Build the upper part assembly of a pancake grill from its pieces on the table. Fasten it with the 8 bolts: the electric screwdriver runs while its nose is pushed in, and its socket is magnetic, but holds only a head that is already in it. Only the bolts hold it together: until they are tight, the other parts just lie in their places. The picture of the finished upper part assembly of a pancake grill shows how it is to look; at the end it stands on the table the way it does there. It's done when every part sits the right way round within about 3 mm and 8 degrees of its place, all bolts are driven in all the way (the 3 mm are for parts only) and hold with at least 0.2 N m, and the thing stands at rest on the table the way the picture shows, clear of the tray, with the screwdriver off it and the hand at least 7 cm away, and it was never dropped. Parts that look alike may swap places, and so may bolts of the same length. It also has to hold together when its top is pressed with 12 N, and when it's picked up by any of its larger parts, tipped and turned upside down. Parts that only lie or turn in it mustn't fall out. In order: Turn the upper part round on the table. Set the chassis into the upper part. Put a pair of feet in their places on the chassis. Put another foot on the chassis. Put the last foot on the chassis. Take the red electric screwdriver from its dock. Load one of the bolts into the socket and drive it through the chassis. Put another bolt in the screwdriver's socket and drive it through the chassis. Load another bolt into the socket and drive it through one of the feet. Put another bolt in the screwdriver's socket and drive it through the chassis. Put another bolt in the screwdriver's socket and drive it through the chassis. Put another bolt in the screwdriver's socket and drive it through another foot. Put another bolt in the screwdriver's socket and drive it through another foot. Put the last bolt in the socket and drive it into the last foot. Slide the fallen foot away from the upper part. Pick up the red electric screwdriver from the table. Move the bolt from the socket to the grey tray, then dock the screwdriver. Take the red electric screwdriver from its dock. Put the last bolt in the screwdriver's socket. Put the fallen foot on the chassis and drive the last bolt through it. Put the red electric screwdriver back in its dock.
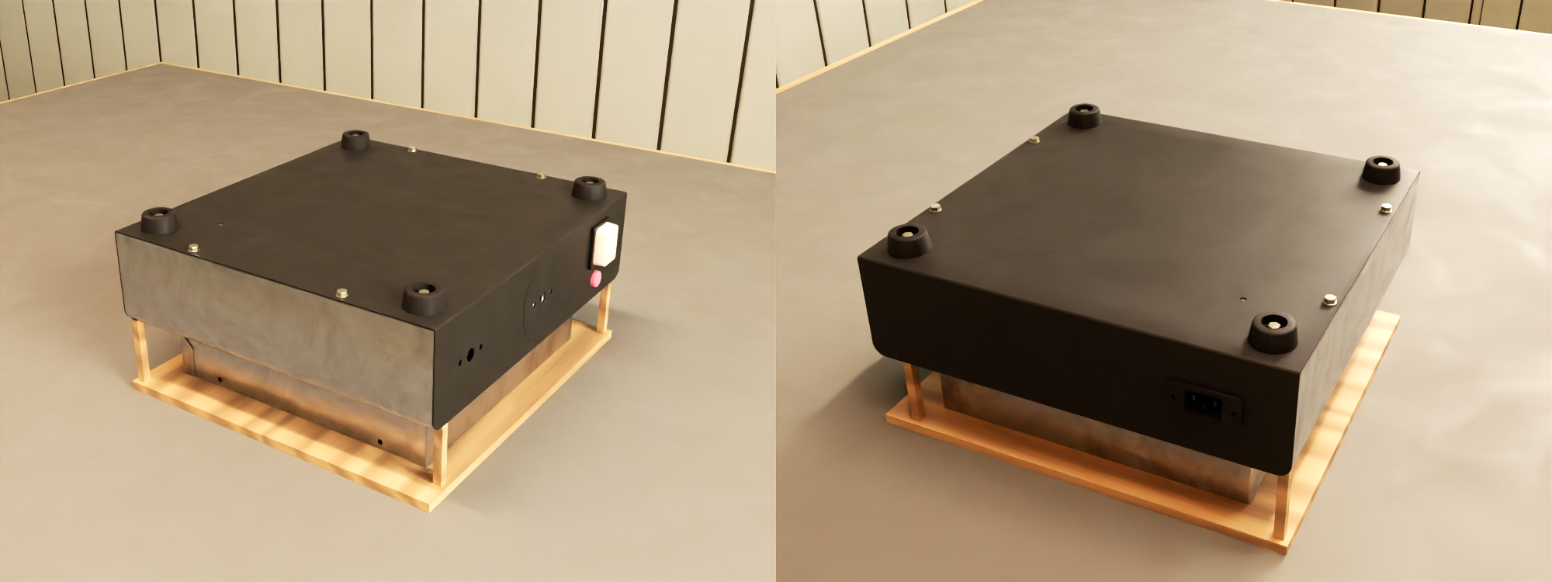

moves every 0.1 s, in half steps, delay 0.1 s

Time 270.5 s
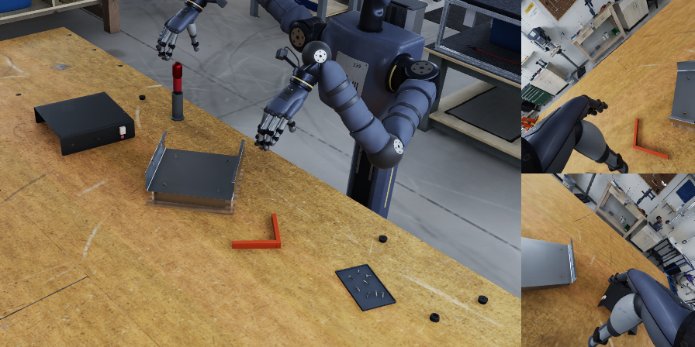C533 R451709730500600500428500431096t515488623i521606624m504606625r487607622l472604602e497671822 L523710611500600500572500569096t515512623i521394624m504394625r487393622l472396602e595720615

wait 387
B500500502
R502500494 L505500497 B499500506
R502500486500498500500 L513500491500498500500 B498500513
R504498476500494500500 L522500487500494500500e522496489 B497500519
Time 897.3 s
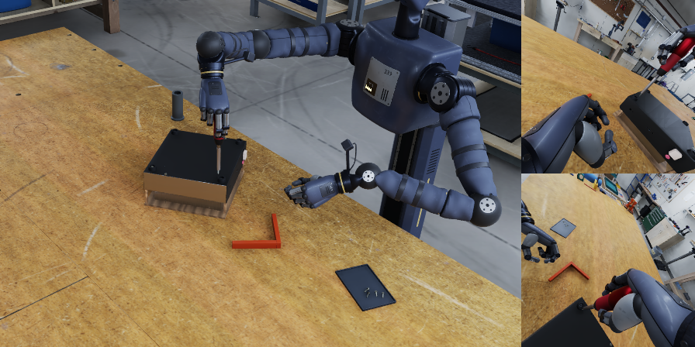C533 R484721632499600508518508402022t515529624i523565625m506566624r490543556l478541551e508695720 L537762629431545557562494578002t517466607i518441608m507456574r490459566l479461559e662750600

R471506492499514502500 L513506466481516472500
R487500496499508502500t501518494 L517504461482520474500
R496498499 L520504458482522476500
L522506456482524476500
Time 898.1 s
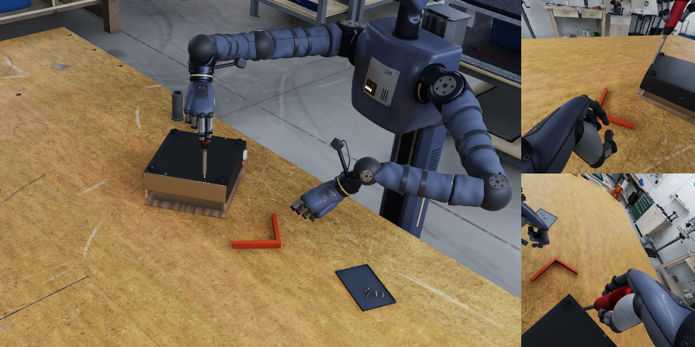C533 R477722629499600508506508400022t515529624i523565625m506566624r490543556l478541551e510694716 L545766612471580553579488560002t517466607i518440608m507456574r490459566l479461559e659727586

L522512456483526479500
L527512454484528481500
L531512448488530482500
L535512441492534483500
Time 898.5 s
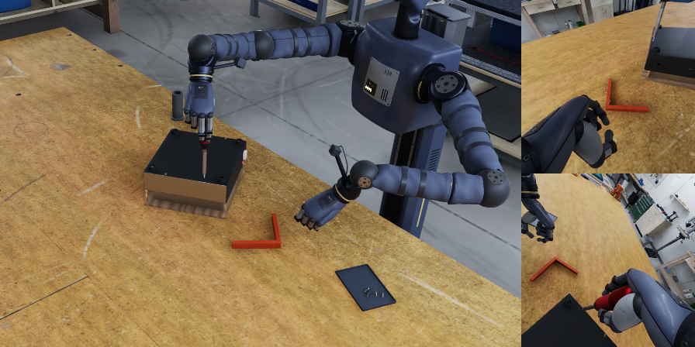C533 R477723629499600508506508400022t515529624i523565625m506566624r490543556l478541551e510694716 L551769602495588546587481546002t517466607i518440608m507456574r490459566l479461559e656724585

L538514436494536486500
L539516432495536488500
L539516434495536488500
L539516434494536490500
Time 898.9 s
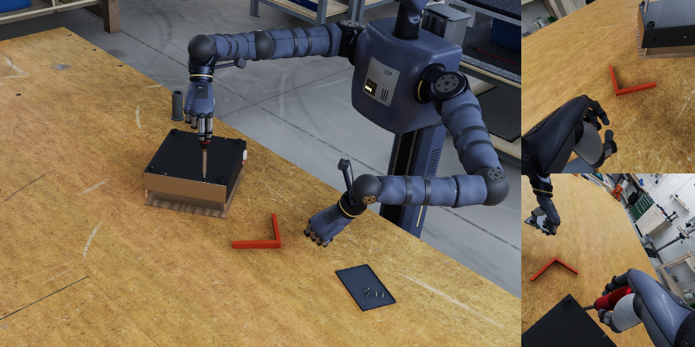C533 R477722629499600508506508400022t515529624i523565625m506566624r490543556l478541551e510694716 L560772589515590541593473524002t517466607i518440608m507456574r490459566l479461559e655722584

Ri500491497 L538516431495534495500
L538516431497532503500
L537516433497532510500
L538518436500532516500
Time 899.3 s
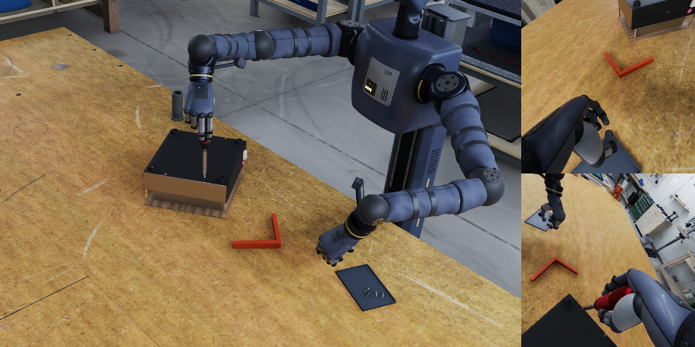C533 R477723629499600508506508400022t515529624i524565625m506566624r490543556l478541551e510694716 L568775574527590533596471501002t517466607i518440608m507456574r490459566l479461559e652723584

Ri498491497 L536516437500530521500e500502500
L538516438500530523500
L538514438499530525500
L534516443502528521500
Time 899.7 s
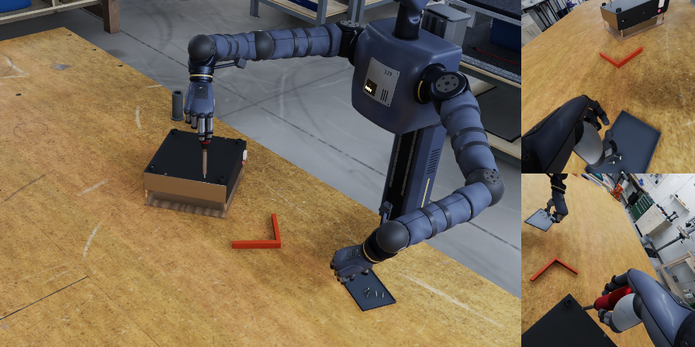C533 R477723629499600508506508400022t515529624i523565625m506566624r490543556l478541551e510694716 L576779560521594528597485479002t517466607i518440608m507456574r490459566l479461559e652724584

L530516450502522517500
L522510465500516515500
L517506478499512510500
L509502490
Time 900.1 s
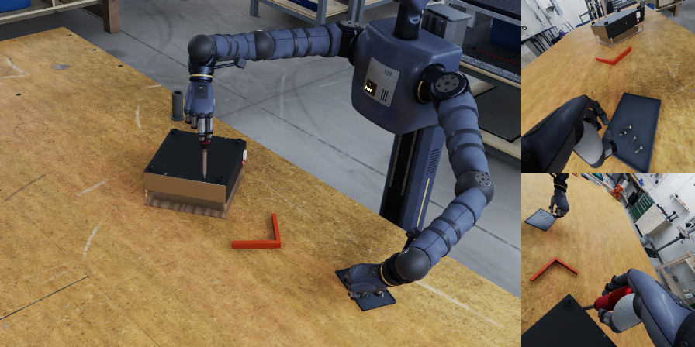C533 R477723629499600508506508401022t515529624i523565625m506566624r490543556l478541551e510694716 L582782549512596526593499463002t517466607i518440608m507456574r490459566l479461559e646726585

hold
hold
hold
hold
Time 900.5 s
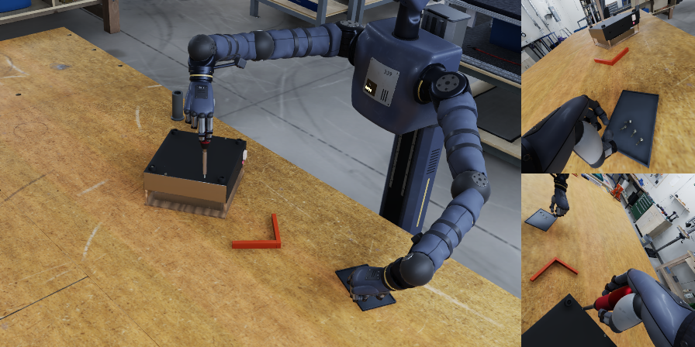C533 R477722629499600508506508401022t515529624i523565625m506566624r490543556l478541551e510694716 L583783548511596526592500460002t517466607i518440608m507456574r490459566l479461559e644726585

hold
hold
hold
hold
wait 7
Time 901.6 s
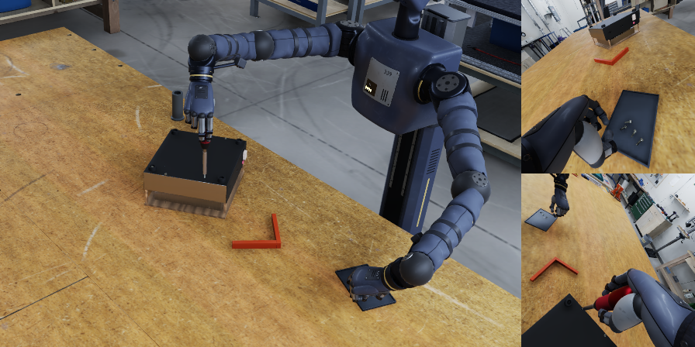C533 R477722629499600508506508401022t515529624i523565625m506566624r490543556l478541551e510694716 L583783548511596526592500461002t517466607i518440608m507456574r490459566l479461559e644726585

hold
hold
hold
hold
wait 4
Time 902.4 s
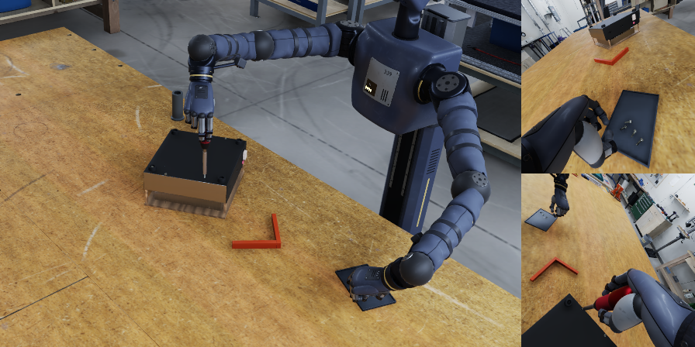C533 R477722629499600508506508401022t515529624i523565625m506566624r490543556l478541551e510694716 L583783548511596526592500461002t517466607i518440608m507456574r490459566l479461559e644726585

hold
hold
hold
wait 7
R501500502t502517494
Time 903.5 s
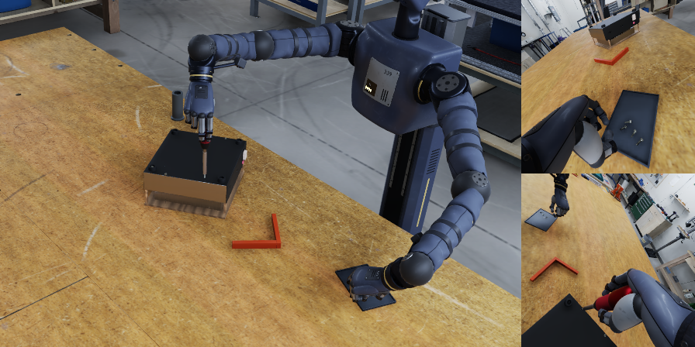C533 R477722629499600508506508401022t515529624i523565625m506566624r490543556l478541551e510694716 L583783548511596526592500461002t517466607i518440608m507456574r490459566l479461559e644726585

R501504502
R501506502
R502508501
R502508501e497500503
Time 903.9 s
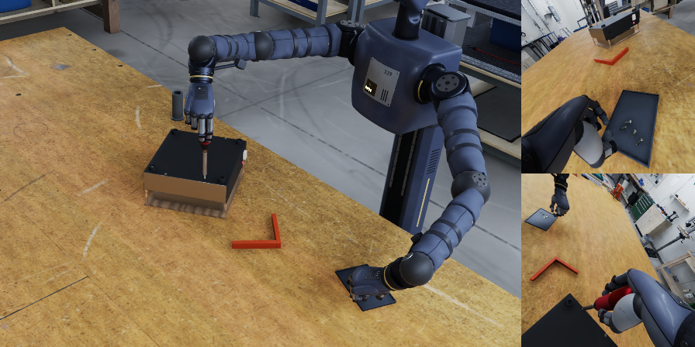C533 R477723630499600508506508400022t515529623i523565625m506566624r490543556l478541551e510695716 L583783548511596526592500461002t517466607i518440608m507456574r490459566l479461559e644726585

R502508501
R502504501
R502504499
hold
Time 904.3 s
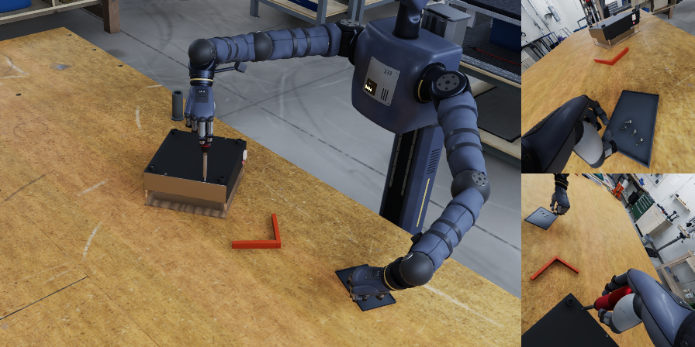C533 R477725630499600508506508400022t515529623i523565625m506566624r490543556l478541551e509695717 L583783548511596526592500461002t517466607i518440608m507456574r490459566l479461559e644725585

hold
hold
hold
hold
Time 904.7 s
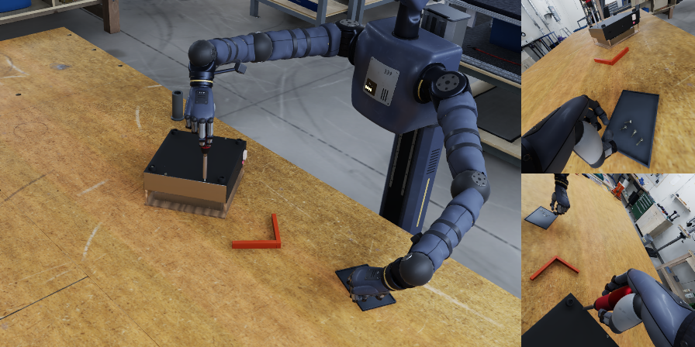C533 R477726629499600508506508401022t515528623i523565624m506566624r490543556l478541551e509696717 L583783548511596526592500460002t517466607i518440608m507456574r490459566l479461559e644725585

hold
hold
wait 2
R502498501
R502500501
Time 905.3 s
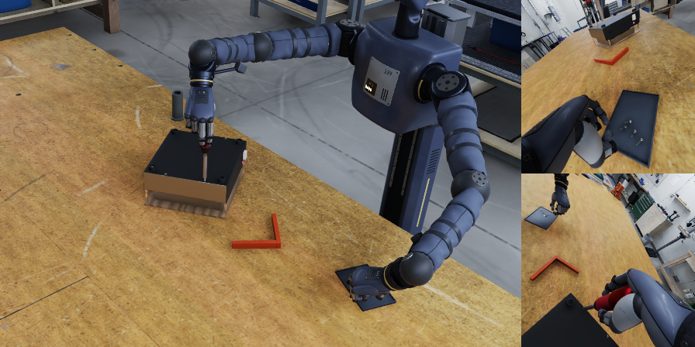C533 R478726629499600508506508401022t515528623i523565624m506566624r490543556l478541551e509696717 L583783548511596526592500461002t517466607i518440608m507456574r490459566l479461559e644725585

R500502500
R500502500
R502504501
R502504501
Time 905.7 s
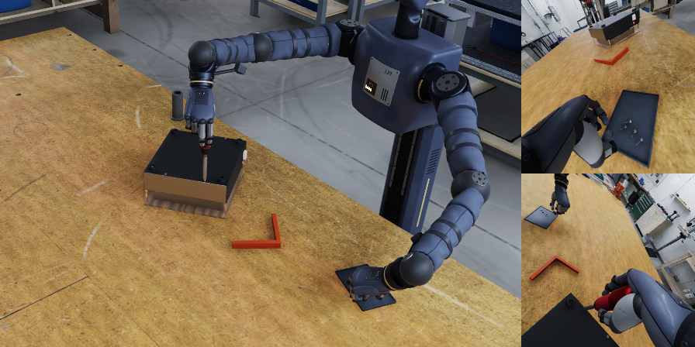C533 R478727629499600508506508401022t515528623i523565624m506566624r490543556l478541551e509696717 L583783548511596526592500461002t517466607i518440608m507456574r490459566l479461559e644725585

hold
hold
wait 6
R498500499
R495500496
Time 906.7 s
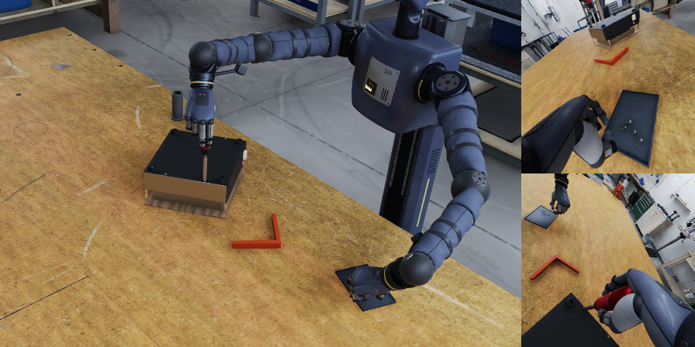C533 R478727629499600508506508401022t515528623i523565624m506566624r490543556l478541551e509696717 L583783548511596526592500461002t517466607i518440608m507456574r490459566l479461559e644725585

R501500498t501518495
R508500502
R503500505
R491500504
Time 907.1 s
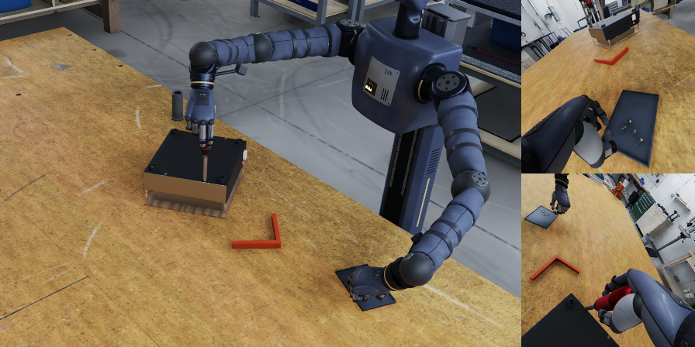C533 R478727629499600508506508401022t515528624i523565624m506565624r490543556l478541551e509696717 L583783548511596526592500461002t517466607i518440608m507456574r490459566l479461559e644725585

R494500498
R507500491
hold
R499500502
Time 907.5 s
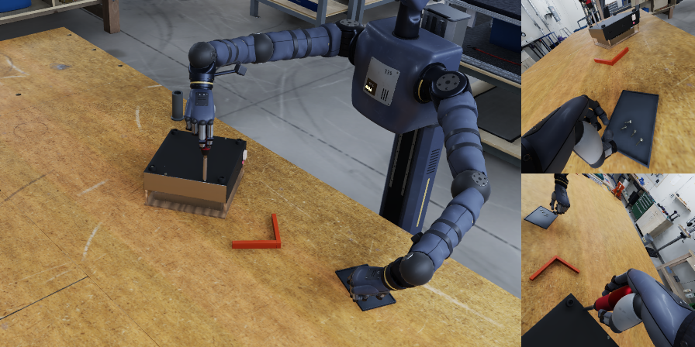C533 R478727629499600508506509401022t515528624i523565624m506565624r490543556l478541551e510696716 L583783548511596526592500461002t517466607i518440608m507456574r490459566l479461559e644725585

R496500505t502519494m500495498
hold
Rt502518494
hold
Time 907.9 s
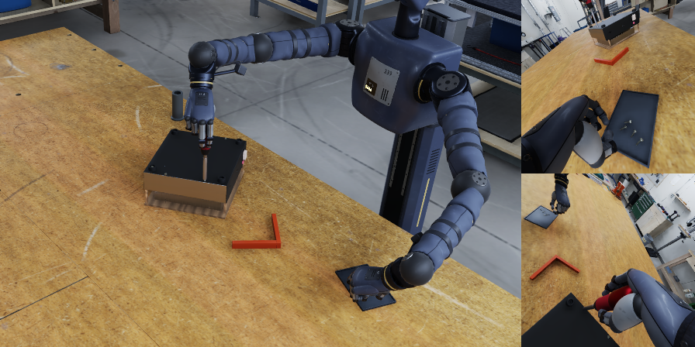C533 R478727629499600508506508401022t515528624i523565624m506566624r490543556l478541551e509696717 L583783548511596526592500461002t517466607i518440608m507456574r490459566l479461559e644725585

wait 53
R500502500t503526490i498488496m500491496
R500508500t504532487i498485495m500488495
R500512500t504534485i498482494m500485494
R498512499
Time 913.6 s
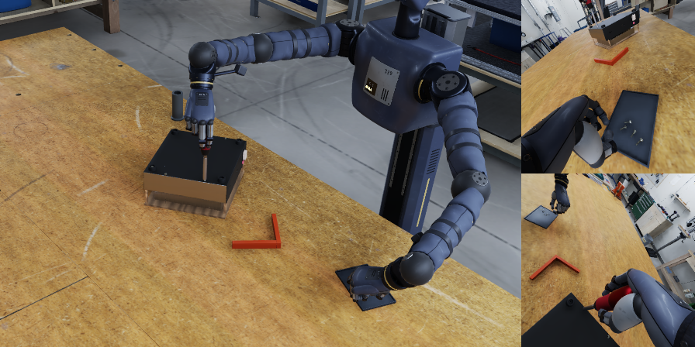C533 R478728629499600508506508400021t515529623i523565624m506565624r490543556l478541551e509697717 L584782548511596526592500461002t517466607i518440608m507456574r490459566l479461559e644725585

hold
R500510500
hold
hold
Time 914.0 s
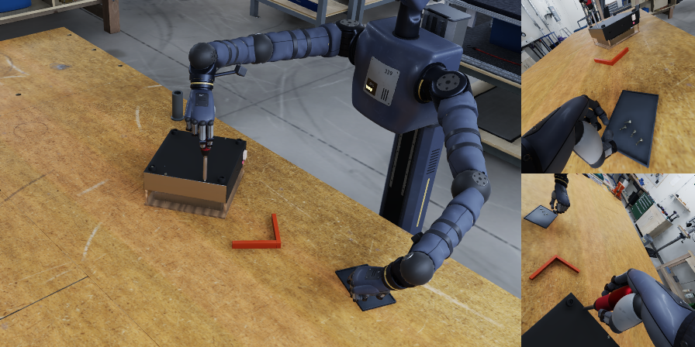C533 R478728629499600508506508400021t515529624i524564624m507565624r490543556l478541551e509697717 L584783548511596526592500461002t517466607i518440608m507456574r490459566l479461559e644725585

Rt505534485
hold
hold
hold
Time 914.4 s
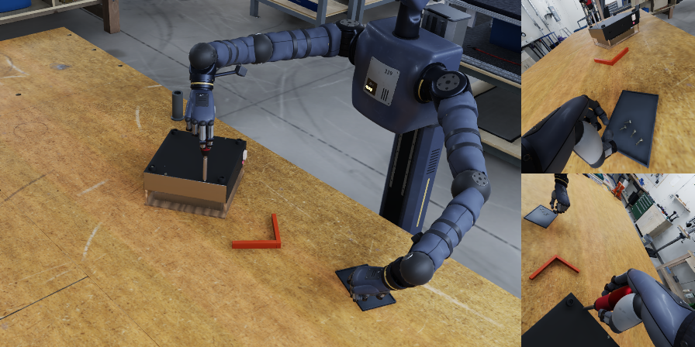C533 R478728629498600508506508400021t515529624i524564624m507565624r490543556l478541551e509697717 L584783548511596526592500461002t517466607i518440608m507456574r490459566l479461559e644725585

hold
hold
hold
hold
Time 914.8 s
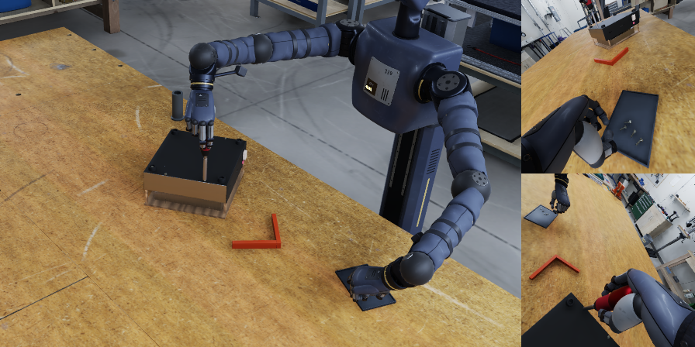C533 R478728629498600508506508400021t515529624i524564624m507565624r490543556l478541551e509697717 L584783548511596526592500461002t517466607i518440608m507456574r490459566l479461559e644725585

hold
hold
R498510501
hold
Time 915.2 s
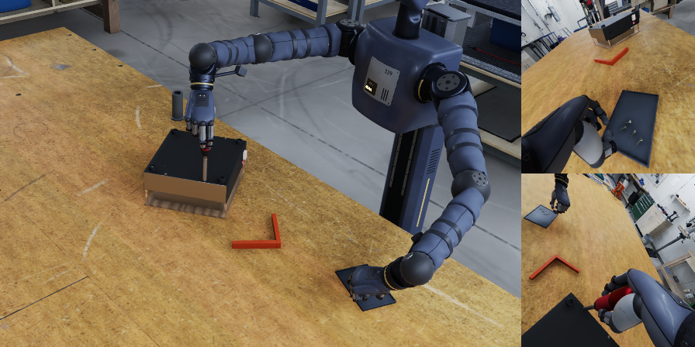C533 R478728629499600508506508400021t515529624i524564624m507565624r490543556l478541551e509697717 L584782548511596526592500461002t517466607i518440608m507456574r490459566l479461559e644725585

hold
hold
Rt506535485
hold
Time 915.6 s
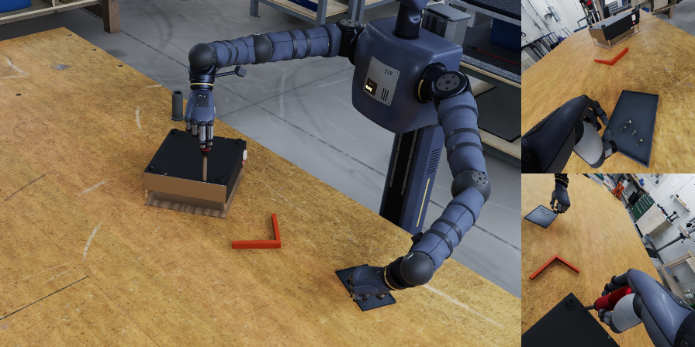C533 R478728629499600508506508400021t515529624i524564624m507565624r490543556l478541551e509697717 L584782548511596526592500461002t517466607i518440608m507456574r490459566l479461559e644725585

hold
hold
hold
hold
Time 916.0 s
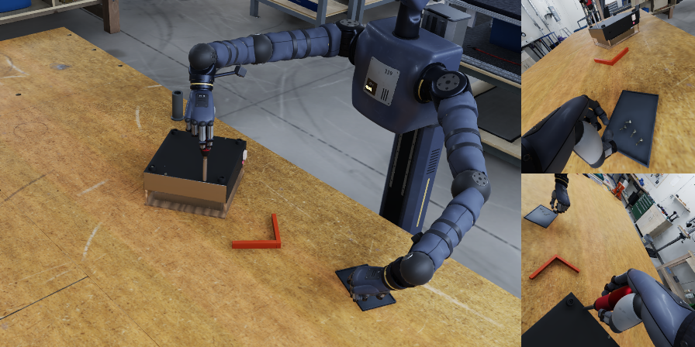C533 R477729629499600508506508400021t515529624i524564624m507565624r490543556l478541551e509697717 L584782548511596526592500461002t517466607i518440608m507456574r490459566l479461559e644725585

L501504502500502500500
L502508507
L505514512500502500500
R500506500 L508518517500502500500
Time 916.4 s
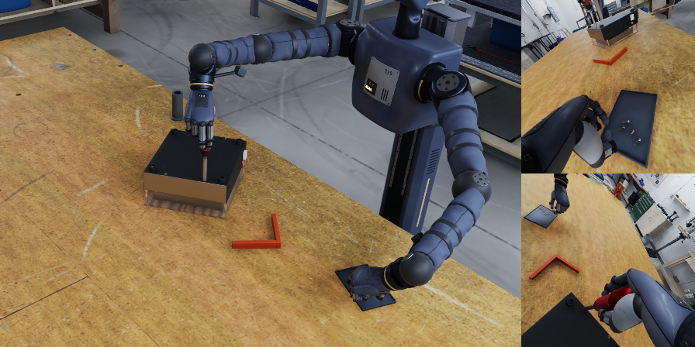C533 R477729629499600508506508400021t515529624i524564624m507565624r490543556l478541551e509697717 L584784549511596526591500460002t517466607i518440608m507456574r490459566l479461559e645726585

L508520517500504500500
R500508500 L508520515
L505518512500502500500
L502516507
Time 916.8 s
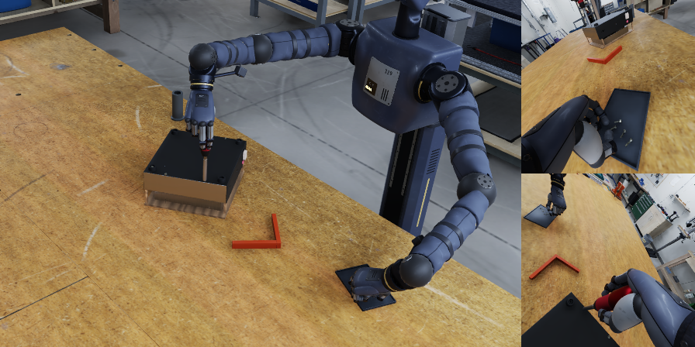C533 R478729629499600508506508400021t515529624i524564624m507565624r490543556l478541551e509697717 L586788552512596525591500458002t517466607i518440608m507456574r490459566l479461559e649728586

L499514502
L500510500
L498506499
Rt507535484
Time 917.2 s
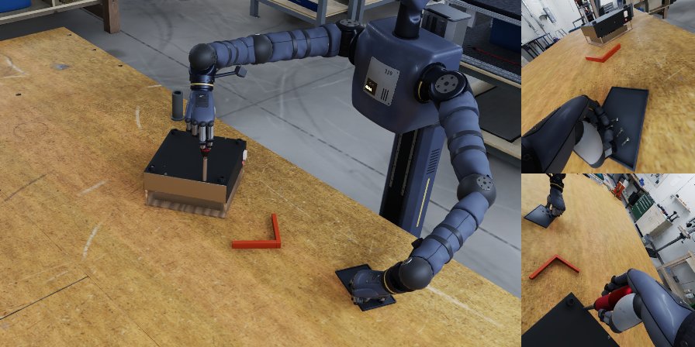C533 R478729629498600508506508400021t515529624i524564624m507565624r490543556l478541551e509698717 L586790553511596525590500457002t518466606i518440608m507456574r490459566l479461559e649729586

hold
L500504500
hold
R500510500
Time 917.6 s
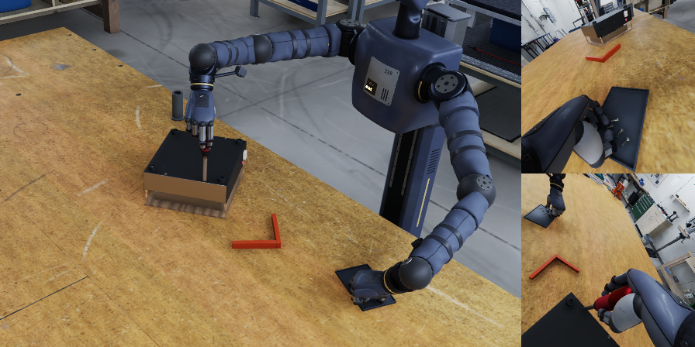C533 R478729629498600508506508400021t516529624i524564624m507565624r490543556l478541551e509698717 L586790553511596525590500457002t518465606i518441608m507456574r490459566l479461559e649729586

hold
hold
R498508499
hold
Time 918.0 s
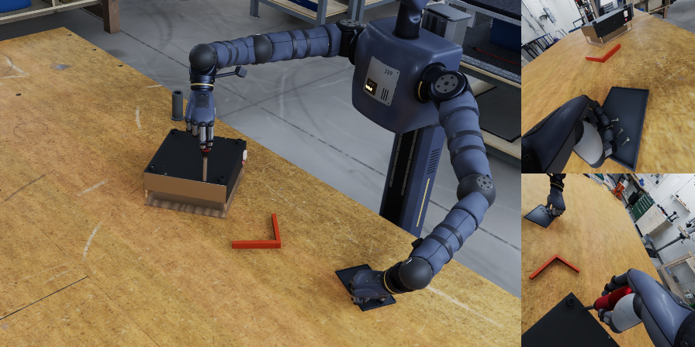C533 R478729629498600508506508400021t515529624i524564624m507565624r490543556l478541551e509698717 L586790553511596525590500457002t518465606i518441608m507456574r490459566l479461559e649729586

L500506500
R498510499 Lt500501501i500501500
Lt500497500i500505500
Lt500496500
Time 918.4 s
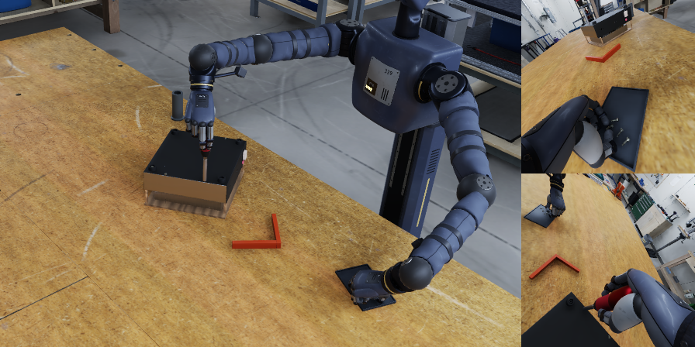C533 R477729629498600508506508400021t516529624i524564624m507565624r490543556l478541551e509698717 L586790553511596525590501457002t518465606i518441608m507456574r490459566l479461559e649729586

Li501505500
Li501505500
Lt500499500
Lt500503500i499500500
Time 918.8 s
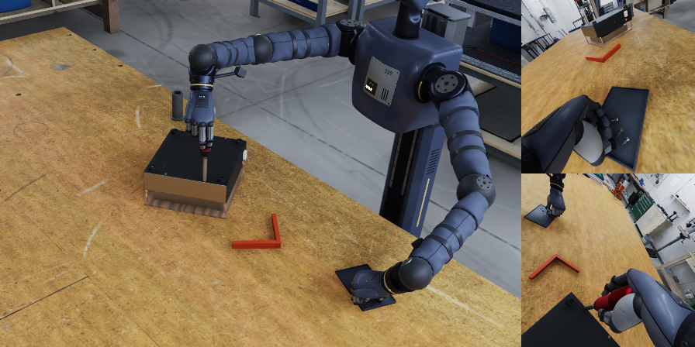C533 R478729629499600508506508400021t513529623i524563624m507566624r489543556l478541551e509698717 L586790553511596525590500457000t518462606i519448608m507456574r490459566l479461559e649729586

R498508499t512535485i497485495 Lt500498498i500503498m500500499r500500499l500499499
Rt514534485i497486495 Li500504498m500500497r500500497l500499498
Rt511534486m499486495 Lt500495498i501505498l501500497
Rt511533486i496486495 Lm500500497r500500497l500500497
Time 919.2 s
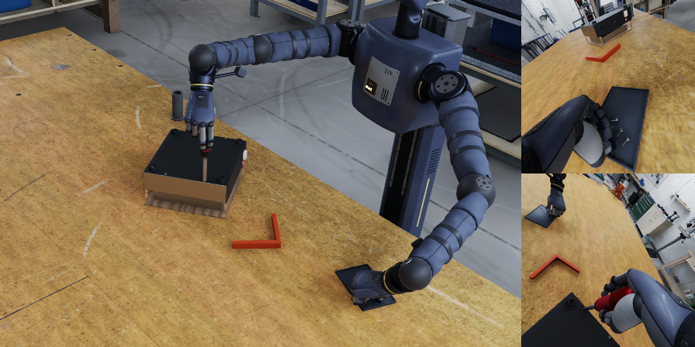C533 R478729629499600508506508400021t513528624i525563625m507565624r489543556l478541551e509698717 L586790553511596525590500457000t518462605i519449607m507456572r490459564l479460558e649729586

R498510499 L501502498t500494498i501505497m500500497r500500497
Rt511532487m499487495 L501500498i501506497m500500497r500500497l500500498
L501498498t500493497i501507496m500500497r500500497l500499498
Rt508532487 L501492498t501493496m500500497r500500497l501499498
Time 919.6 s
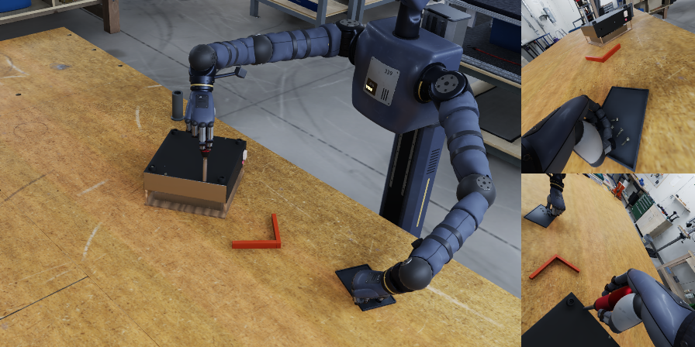C533 R478729629499600508506508400021t516528624i523564625m506564624r489543556l478541551e509698717 L586790553511596525590500457000t518462606i519449607m507456568r490459561l479461555e649729586

L500486500t501492496i502508495m500500497l500499498
Rt506533486 L499482502m500500497r500499498l500499498
Ri498484494m500488495 L498484501
Rt506534485 L498486499m500499498r500499498l500499498
